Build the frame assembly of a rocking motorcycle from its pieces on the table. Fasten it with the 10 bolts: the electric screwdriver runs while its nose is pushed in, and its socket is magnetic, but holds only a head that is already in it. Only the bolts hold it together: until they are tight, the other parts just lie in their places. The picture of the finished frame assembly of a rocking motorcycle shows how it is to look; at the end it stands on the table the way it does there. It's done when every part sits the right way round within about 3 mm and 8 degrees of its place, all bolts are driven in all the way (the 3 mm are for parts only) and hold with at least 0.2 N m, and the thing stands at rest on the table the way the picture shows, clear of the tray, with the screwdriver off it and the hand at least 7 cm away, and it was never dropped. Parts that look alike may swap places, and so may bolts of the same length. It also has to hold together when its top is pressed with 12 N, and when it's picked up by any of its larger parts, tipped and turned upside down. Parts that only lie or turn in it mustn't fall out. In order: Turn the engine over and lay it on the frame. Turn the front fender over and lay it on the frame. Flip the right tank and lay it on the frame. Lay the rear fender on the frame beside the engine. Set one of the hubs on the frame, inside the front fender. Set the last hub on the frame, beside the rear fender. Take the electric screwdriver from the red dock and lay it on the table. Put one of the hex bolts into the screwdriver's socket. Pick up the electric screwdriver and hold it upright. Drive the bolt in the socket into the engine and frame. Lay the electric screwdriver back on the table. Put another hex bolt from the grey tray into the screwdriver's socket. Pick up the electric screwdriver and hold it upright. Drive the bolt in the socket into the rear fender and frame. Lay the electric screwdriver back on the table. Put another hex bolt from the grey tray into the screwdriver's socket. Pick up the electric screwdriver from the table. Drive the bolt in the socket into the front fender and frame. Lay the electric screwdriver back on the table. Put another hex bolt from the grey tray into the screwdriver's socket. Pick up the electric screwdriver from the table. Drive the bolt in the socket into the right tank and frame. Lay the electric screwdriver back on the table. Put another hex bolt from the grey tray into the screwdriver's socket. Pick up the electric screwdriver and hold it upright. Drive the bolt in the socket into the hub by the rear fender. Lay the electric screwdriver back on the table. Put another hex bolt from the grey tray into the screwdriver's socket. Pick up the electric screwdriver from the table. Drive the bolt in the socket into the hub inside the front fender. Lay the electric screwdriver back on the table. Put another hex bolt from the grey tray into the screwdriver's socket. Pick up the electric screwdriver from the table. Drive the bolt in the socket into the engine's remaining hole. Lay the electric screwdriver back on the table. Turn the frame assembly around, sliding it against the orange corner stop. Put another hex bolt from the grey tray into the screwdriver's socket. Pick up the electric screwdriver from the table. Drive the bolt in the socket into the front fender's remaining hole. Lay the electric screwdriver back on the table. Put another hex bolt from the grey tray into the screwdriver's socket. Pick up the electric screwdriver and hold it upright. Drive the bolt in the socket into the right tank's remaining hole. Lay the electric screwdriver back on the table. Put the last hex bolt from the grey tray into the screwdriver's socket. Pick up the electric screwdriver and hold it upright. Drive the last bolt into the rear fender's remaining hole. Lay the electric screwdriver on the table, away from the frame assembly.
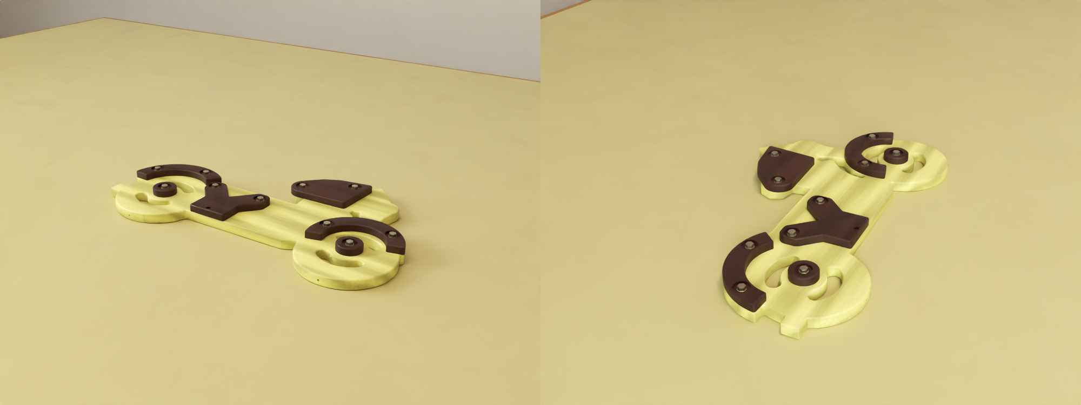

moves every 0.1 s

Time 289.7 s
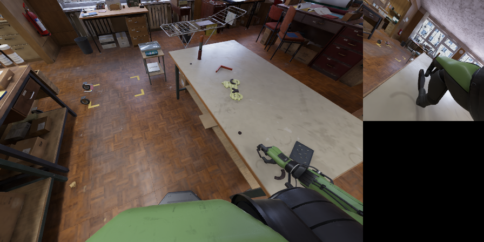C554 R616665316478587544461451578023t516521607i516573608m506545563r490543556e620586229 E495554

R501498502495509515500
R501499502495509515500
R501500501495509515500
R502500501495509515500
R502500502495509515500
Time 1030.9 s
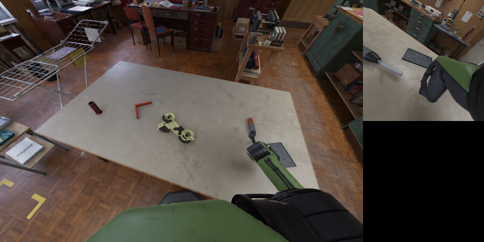C554 R611660308508598517599494491000t518541606i520553607m507545564r490542557e605608232 E495554

hold
hold
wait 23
R495500505500499501500
R488500514500497503500
R480500524499496506500
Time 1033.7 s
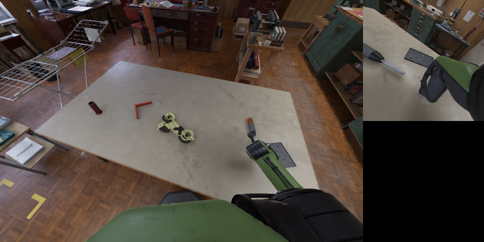C554 R609660310505598517600496493000t518541606i520553607m507545564r490542557e603610233 E495554

R473500532499494508500
R471499533499494508500
R474497529500494507500
R483497519500496504500
R492498508500498502500
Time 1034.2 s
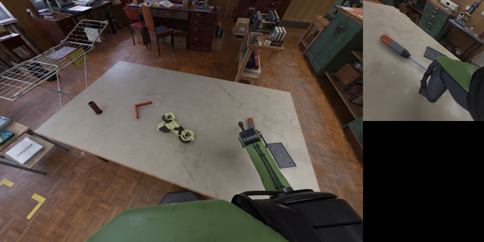C554 R596659324492599515600508503000t518541606i520553607m507545564r490542557e592619245 E495554

hold
hold
R500500500501500500500
hold
hold
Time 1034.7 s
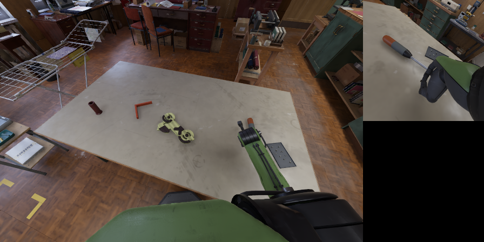C554 R595659325491598516600508503000t518541606i520553607m507545564r490542557e591619245 E495554

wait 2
B500500498
R502501498 B500500490
R506501493500502499500 B500500476
R512502486500505497500 B500500461
R515503482500507497500 B500500449
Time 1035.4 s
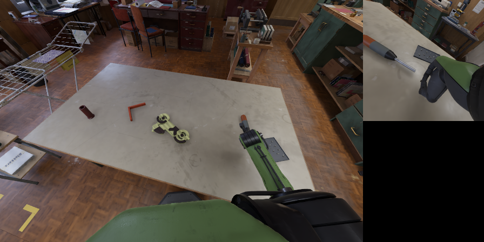C554 R599660321495599516600506499000t518541606i520553607m507545564r490542557e593618244 E495554

R515504481500506497500 B500500439
R513503483500505497500 B500500430
R511503485500505497500 B500500425
R508502488500504498500 B500500423
R505501492 B500500423
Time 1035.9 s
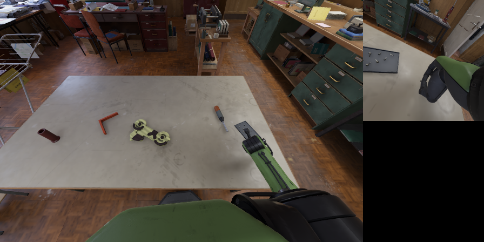C554 R605662314501599516599501490000t518541606i520553607m507545564r490542557e597615240 E495554

R502500497500501499500 B500500426
R499499502500500500500 B500500433
R496498506500498501500 B500500441
R493497510500497501500 B500500452
R490497514500496502500 B500500464
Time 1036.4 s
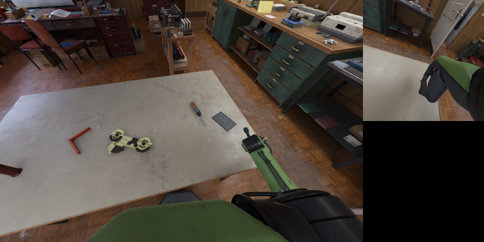C554 R603661316499599516600502493000t518541606i520553607m507545564r490542557e597615239 E495554

R487497517500495503500t501503499 B500500479
R485496519499494503500
R484496518500494503500
R487497514500495503500
R492499508500496502500
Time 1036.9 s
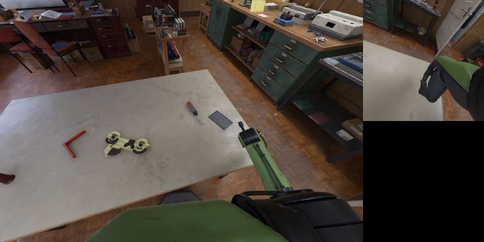C554 R596659324492598515600508502000t519541606i520553607m507545564r490542557e592619244 E495554

R496499504
hold
hold
R500500500
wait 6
R497500502500499501500
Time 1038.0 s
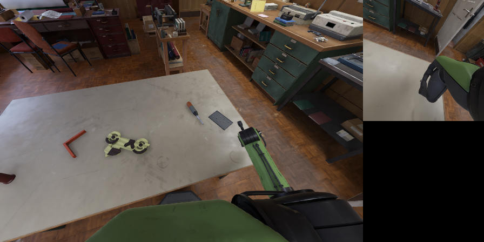C554 R595659325491598515600508503000t519541606i520553607m507545564r490542557e591619245 E495554

R491501510500498503500
R483501519500496505500
R474501526500494507500
R467500529500492508500
R463499531501491509500
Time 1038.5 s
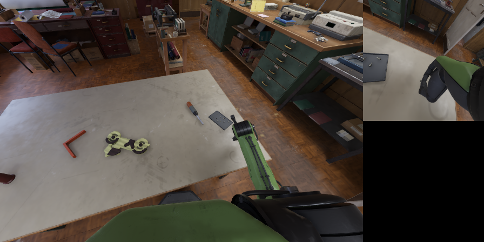C554 R583660336479597513597519513000t519541606i520553607m507545564r490542557e582624253 E495554

R461498531501491509500
R460498530500490509500
R458497530500490509500
R457497529501491509500
R457500527500491508500
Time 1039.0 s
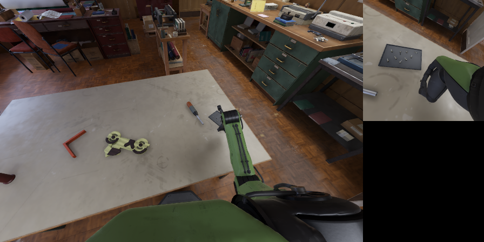C554 R561658351462592509590534529000t519541606i520553607m507545564r490542557e566626267 E495554

R458506525499491508500
R460513524498491508500
R464519521498493507500
R471520517499495505500
R481516513499497504500
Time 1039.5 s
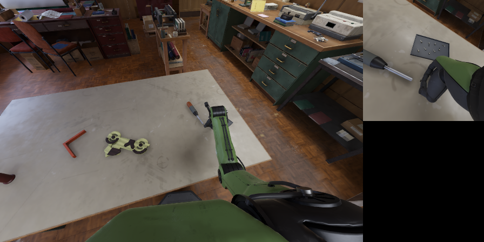C554 R543666362451587500580545539000t519541606i520553607m507545564r490542557e552625278 E495554

R489509510
R495504506
hold
hold
hold
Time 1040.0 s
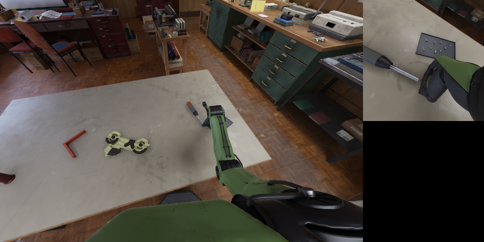C554 R541668364450587500580546539000t519541606i520553607m507545564r490542557e550623280 E495554

hold
R500500500500500500500
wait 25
Rt500503498
hold
hold
hold
hold
hold
hold
hold
hold
hold
hold
hold
hold
hold
hold
hold
hold
hold
hold
hold
hold
R499499501
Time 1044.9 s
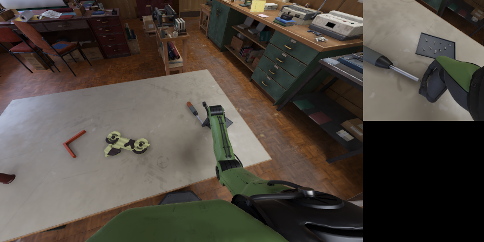C554 R541668364450587500580546539000t519541606i520553607m507545564r490542557e550623280 E495554

R498498503
R497498504
R498499504
R499500503500500500500
R499500501
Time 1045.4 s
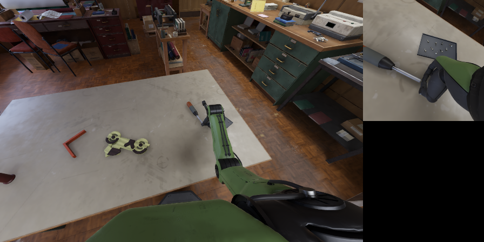C554 R540667366450586499579547539000t518541606i520553607m507545564r490542557e549623282 E495554

R499500501
R499500502
hold
hold
R499500501
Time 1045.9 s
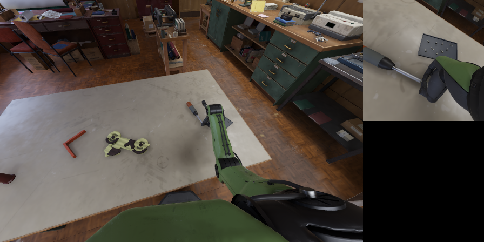C554 R540667366449586499579547539000t518541606i520553607m507545564r490542557e549623282 E495554

hold
hold
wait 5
Rt502503499
hold
hold
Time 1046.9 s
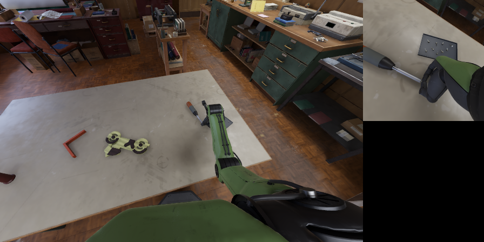C554 R540667366449586499579547539000t518541606i520553607m507545564r490542557e549623282 E495554

hold
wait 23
R500499499
R500499498500499500500
R500500498
R501500498501499500500
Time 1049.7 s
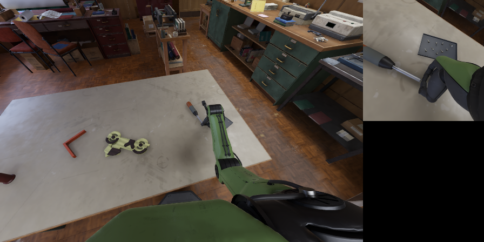C554 R540667365450586499579547540000t519541606i520553607m507545564r490542557e549623282 E495554

R501500497
R501500497
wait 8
R500500500500500500500
hold
hold
hold
hold
Rt500504498
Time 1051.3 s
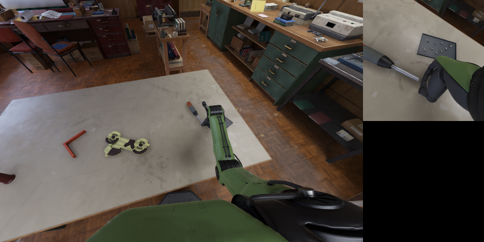C554 R540667365450587500579546541000t519541606i520553607m507545564r490542557e550623280 E495554

hold
hold
hold
Rt500503498
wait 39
R500499501t499503498
R499499502
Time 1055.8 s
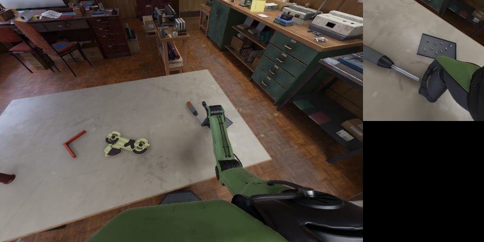C554 R540667365450587500579546540000t519541606i520553607m507545564r490542557e550623281 E495554

R499499503
R499499503
R499499502
hold
R499500502
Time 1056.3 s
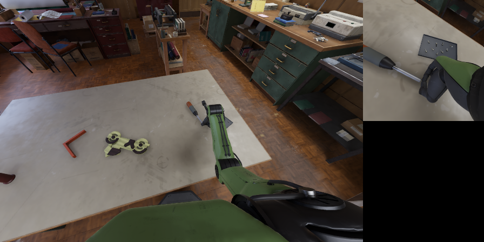C554 R540667366450586500579546541000t518541606i520553607m507545564r490542557e549623282 E495554

R499500503
hold
Rt501504498
hold
hold
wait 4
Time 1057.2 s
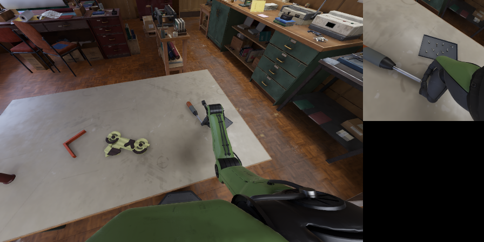C554 R540667366450586500579546540000t518540606i519553607m507545564r490542557e549623282 E495554

hold
hold
hold
hold
hold
hold
hold
hold
hold
hold
Rt502504498
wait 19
R499500501500499500500
hold
R500500500501499500500
hold
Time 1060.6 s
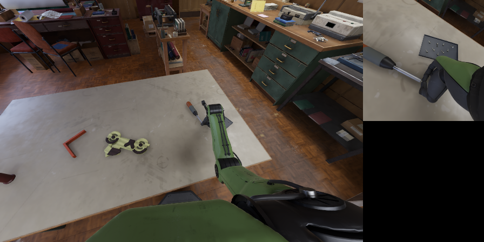C554 R540667366450586499579546541000t518540606i519553607m507545564r490542557e549623282 E495554

R500501499501499500500
hold
R501500499501499499500
hold
R501500499501499499500
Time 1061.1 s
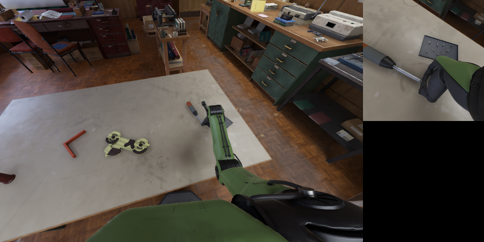C554 R540667366450587500578545543000t519540606i520553607m507545564r490542557e550623281 E495554

hold
R500500498501498499500
R501500498
hold
R501500499501499500500
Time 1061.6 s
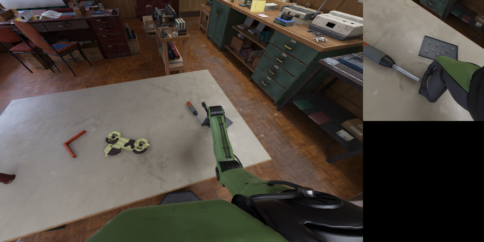C554 R540667365451587500577544546000t519540606i520553607m507545564r490542557e550624280 E495554

R500500499
hold
hold
R500500500500500500500
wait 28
Rt500504498
hold
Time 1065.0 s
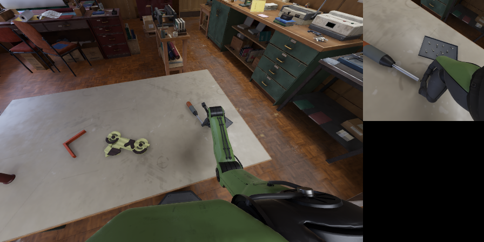C554 R540667365451587501577543547000t519540606i520553607m507545564r490542557e550624279 E495554

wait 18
R499501501
R499501502
R498500503
R498500504
hold
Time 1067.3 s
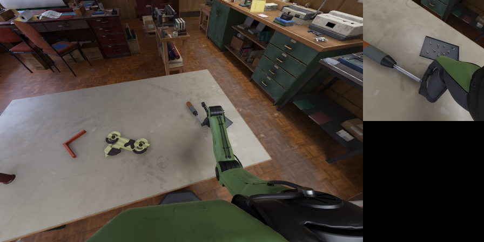C554 R540667366451587500577543547000t519540606i520553607m507545564r490542557e550624280 E495554

R499500502500500500500
R498500503
hold
hold
R500499501
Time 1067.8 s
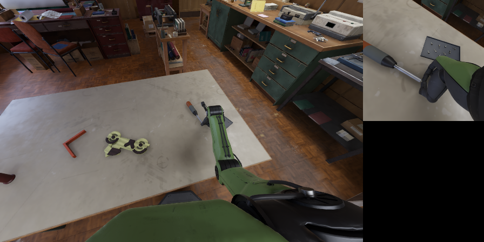C554 R539668367451587500577544547000t518540606i519553607m507545564r490542557e549623281 E495554

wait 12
Rt502504498
hold
hold
hold
hold
hold
hold
hold
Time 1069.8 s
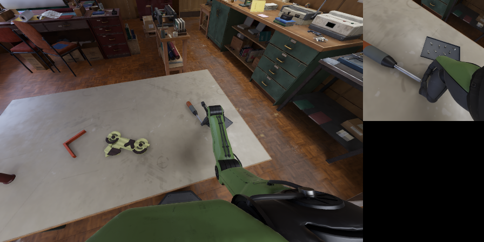C554 R540668367451587500577543547000t518540606i519553607m507545564r490542557e549623281 E495554

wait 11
R500500499501500500500
hold
R501500498501499500500
R501500498
R501500497501500500500
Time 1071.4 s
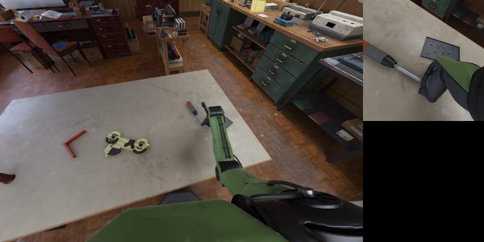C554 R540667366451587501577542548000t519541606i519553607m507545564r490542557e550624279 E495554

R501499498501500500500
R501499498
R501500499
hold
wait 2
R500500500501500500500t500504498
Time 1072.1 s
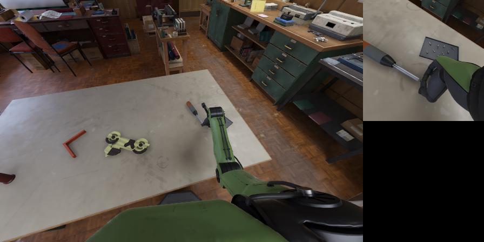C554 R540667366451587502577542548000t519541606i519553607m507545564r490542557e550624278 E495554

hold
hold
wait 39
Rt499503498
hold
hold
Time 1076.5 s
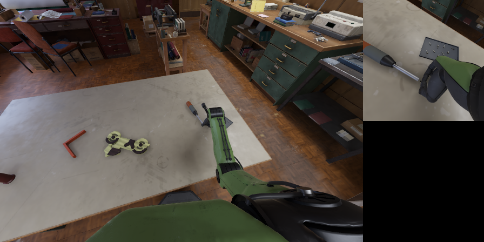C554 R540667366451587503577541549000t518540606i519553607m507545564r490542557e550625278 E495554

hold
hold
R499499501
R498499502
R498499502
R499500502
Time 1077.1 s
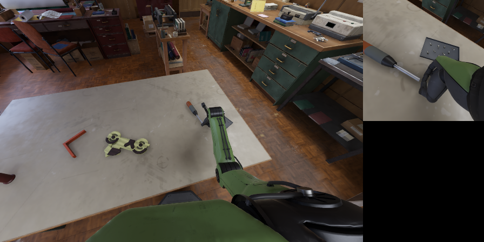C554 R540667366451587503577542549000t518540606i519553607m507545564r490542557e550624279 E495554

R499500502
R499500502
R499499502500500500500
R499499502
R499499502t501504498
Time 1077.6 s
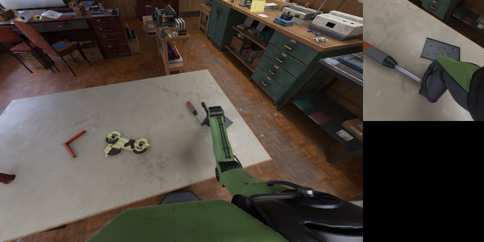C554 R539667367451587503577542549000t518540606i519553607m507545564r490542557e550624280 E495554

hold
hold
R499500501
hold
hold
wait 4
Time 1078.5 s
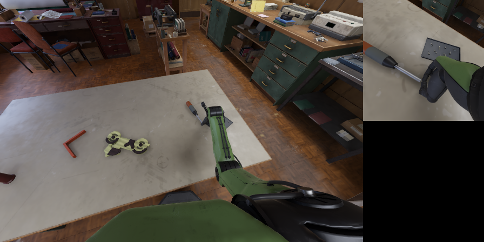C554 R539667367451587503576542549000t518540606i519553607m507545564r490542557e549624280 E495554

hold
hold
hold
hold
hold
hold
hold
hold
hold
hold
hold
hold
hold
hold
Rt502504498
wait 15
R500500500500499500500
